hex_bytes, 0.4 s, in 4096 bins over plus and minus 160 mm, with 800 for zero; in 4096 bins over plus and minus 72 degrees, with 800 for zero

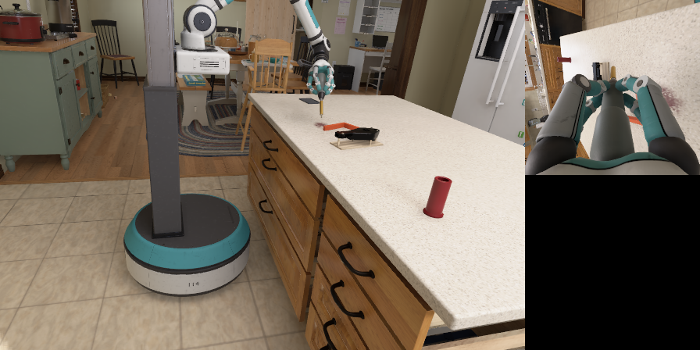R 262 268 1461, -2 62 -78, 63 62 47, 24, tips 0 -19 146, 20 -6 146, 12 17 145, -11 16 146, -18 -5 145. Base. Camera 1184, 3 41 91, 100 -6 0

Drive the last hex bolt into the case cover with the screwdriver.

6456BD9DF8159D5A1EF16800800800800800800800800800800800800800800800800800800
